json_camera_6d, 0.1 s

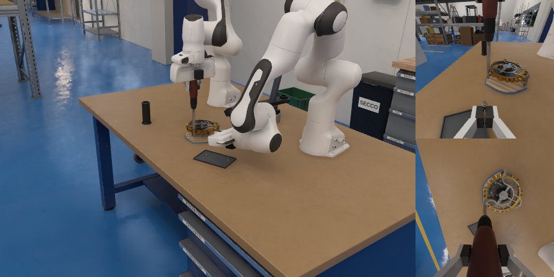R -59 -213 1628, -1 92 40, 83 -21 51, 35. L 46 -22 1570, -69 -13 72, 72 -26 64, 2. Camera 713, 2 -92 -40
{"right": {"position": [-0.059, -0.213, 1.628], "rotation": [-0.557, -0.342, 0.757, 0.831, -0.214, 0.514], "gripper": 0.035}, "left": {"position": [0.046, -0.022, 1.570], "rotation": [-0.104, -0.955, -0.276, 0.720, -0.264, 0.641], "gripper": 0.002}}

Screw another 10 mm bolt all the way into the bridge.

{"right": {"position": [-0.059, -0.215, 1.626], "rotation": [-0.557, -0.342, 0.757, 0.831, -0.214, 0.514], "gripper": 0.025}, "left": {"position": [0.046, -0.022, 1.570], "rotation": [-0.104, -0.955, -0.276, 0.720, -0.264, 0.642], "gripper": 0.000}}
